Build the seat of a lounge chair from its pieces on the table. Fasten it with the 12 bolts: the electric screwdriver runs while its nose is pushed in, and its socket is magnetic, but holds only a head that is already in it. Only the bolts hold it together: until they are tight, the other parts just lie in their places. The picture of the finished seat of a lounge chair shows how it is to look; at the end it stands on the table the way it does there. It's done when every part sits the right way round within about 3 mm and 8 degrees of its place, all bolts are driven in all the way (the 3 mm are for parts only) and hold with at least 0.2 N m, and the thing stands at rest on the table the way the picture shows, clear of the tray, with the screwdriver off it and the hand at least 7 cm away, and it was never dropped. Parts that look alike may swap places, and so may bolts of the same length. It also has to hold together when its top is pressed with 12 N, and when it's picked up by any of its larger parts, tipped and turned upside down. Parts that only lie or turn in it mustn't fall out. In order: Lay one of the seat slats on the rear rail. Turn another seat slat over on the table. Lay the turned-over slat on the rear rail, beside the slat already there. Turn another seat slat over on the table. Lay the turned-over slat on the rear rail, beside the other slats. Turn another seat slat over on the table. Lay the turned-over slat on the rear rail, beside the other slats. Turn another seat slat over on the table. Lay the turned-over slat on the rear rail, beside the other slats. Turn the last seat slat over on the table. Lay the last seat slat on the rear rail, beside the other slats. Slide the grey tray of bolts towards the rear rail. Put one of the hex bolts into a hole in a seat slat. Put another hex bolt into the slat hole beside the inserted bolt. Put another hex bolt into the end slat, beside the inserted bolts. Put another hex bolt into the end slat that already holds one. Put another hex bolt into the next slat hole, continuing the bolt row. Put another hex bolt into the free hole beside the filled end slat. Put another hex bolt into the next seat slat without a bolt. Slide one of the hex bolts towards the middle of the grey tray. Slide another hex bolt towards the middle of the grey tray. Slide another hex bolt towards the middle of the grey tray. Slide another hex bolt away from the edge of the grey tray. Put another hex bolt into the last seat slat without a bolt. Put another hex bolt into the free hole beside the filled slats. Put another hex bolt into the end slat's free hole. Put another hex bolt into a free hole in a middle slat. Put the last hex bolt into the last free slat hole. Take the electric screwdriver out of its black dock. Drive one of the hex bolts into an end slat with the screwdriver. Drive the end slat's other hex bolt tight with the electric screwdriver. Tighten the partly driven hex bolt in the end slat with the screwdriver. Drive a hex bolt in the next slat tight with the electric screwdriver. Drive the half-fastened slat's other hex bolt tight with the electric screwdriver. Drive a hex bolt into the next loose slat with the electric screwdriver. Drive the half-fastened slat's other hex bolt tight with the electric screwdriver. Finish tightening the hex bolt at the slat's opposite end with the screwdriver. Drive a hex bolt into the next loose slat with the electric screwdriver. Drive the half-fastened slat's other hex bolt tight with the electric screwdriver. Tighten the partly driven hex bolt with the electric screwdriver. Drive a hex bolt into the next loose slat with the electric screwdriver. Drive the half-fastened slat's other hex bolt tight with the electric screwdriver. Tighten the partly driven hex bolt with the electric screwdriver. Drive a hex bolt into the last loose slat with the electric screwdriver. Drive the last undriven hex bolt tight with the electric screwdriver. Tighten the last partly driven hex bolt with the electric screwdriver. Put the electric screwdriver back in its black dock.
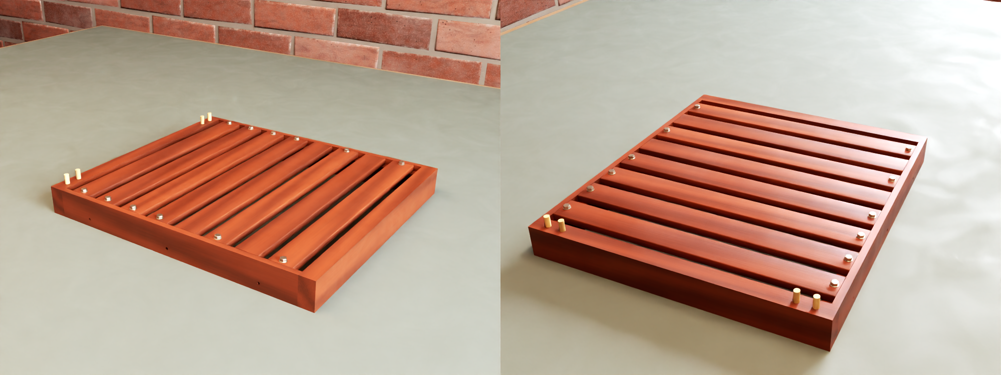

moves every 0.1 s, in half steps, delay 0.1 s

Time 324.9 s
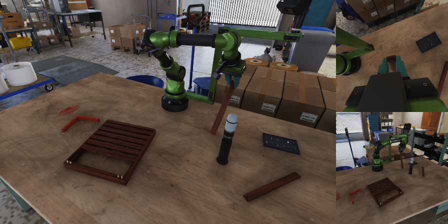C533 R572581433537584540574500433024e481541445

R481480490521518477500
R480482491521518477500
R480486491519518476500
R481490490519518476500
R480494491518518475500
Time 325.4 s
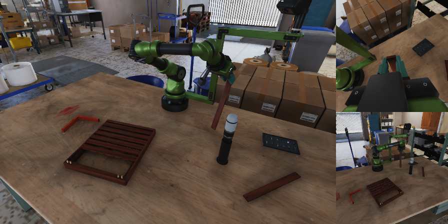C533 R566576430561564546561499421024e467551447

R480500491516520474500
R478508490517520473500
R478516490517518473500
R480526491514518474500
R481532492511516474500
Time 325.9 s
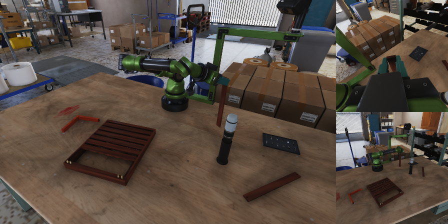C533 R560577428583538542545500411024e452567452

R482536495510514478500
R485536494507512483500
R483532493504508493500
R477528492498504504500
R465526488495500513500
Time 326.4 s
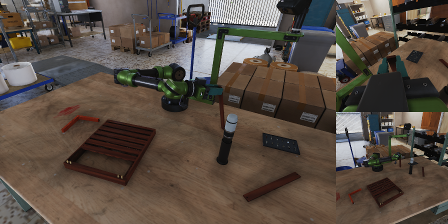C533 R555586426593519533533500406024e444583458

R454528484492500523500
R443532483489500533508
R435532481487498536500
R435534477487498536500
R438534476489500537500
